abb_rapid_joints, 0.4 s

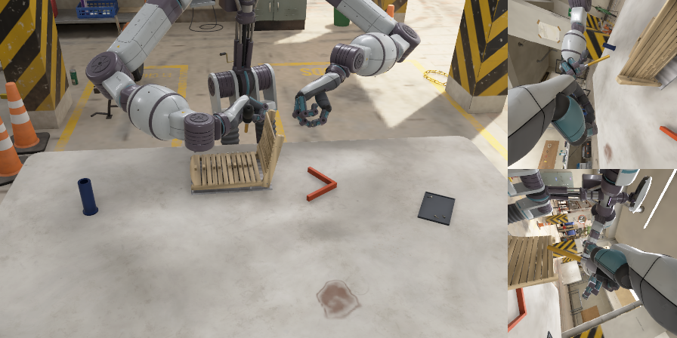R joints 42 53 -40 89 -32 84 45, 566 -203 290, 19 87 -46, -70 44 55, 0, tips 86 117 98, 31 58 100, 7 49 87. L joints 56 39 -63 116 59 -41 -46, 601 -76 264, 60 -28 -75, 22 96 -18, 0, tips 24 -51 133, 28 -66 135, 9 -55 84. Torso joints 561. Base. Camera 1711 -815 966, -75 37 -54, 44 90 0
T_ROB_R: MoveAbsJ [41.7,53.2,-40.1,89.4,-31.8,83.9,44.9], vmax, fine, tool0;
T_ROB_R: g_MoveTo 0.0;
T_ROB_R: Set_thumb [85.9,116.7,97.5];
T_ROB_R: Set_index [31.1,58.2,100.4];
T_ROB_R: Set_middle [6.8,48.9,86.7];
T_ROB_L: MoveAbsJ [55.7,38.6,-63.3,116.4,59.0,-40.5,-46.3], vmax, fine, tool0;
T_ROB_L: g_MoveTo 0.0;
T_ROB_L: Set_thumb [24.0,-50.5,133.0];
T_ROB_L: Set_index [27.7,-66.4,134.9];
T_ROB_L: Set_middle [8.9,-55.0,83.6];
Set_torso [560.7];
Set_base [0.0,0.0,0.0];

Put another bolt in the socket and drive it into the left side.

T_ROB_R: MoveAbsJ [48.1,50.8,-40.6,83.5,-31.7,76.8,55.2], vmax, fine, tool0;
T_ROB_R: Set_thumb [83.3,117.6,98.3];
T_ROB_R: Set_index [31.3,57.6,95.8];
T_ROB_R: Set_middle [7.4,51.1,80.9];
T_ROB_L: MoveAbsJ [55.5,33.3,-67.8,117.2,55.2,-39.4,-52.4], vmax, fine, tool0;
T_ROB_L: Set_thumb [23.9,-52.3,131.9];
T_ROB_L: Set_index [27.9,-64.2,133.7];
T_ROB_L: Set_middle [8.9,-54.2,83.0];
Set_base [0.1,0.0,0.0];
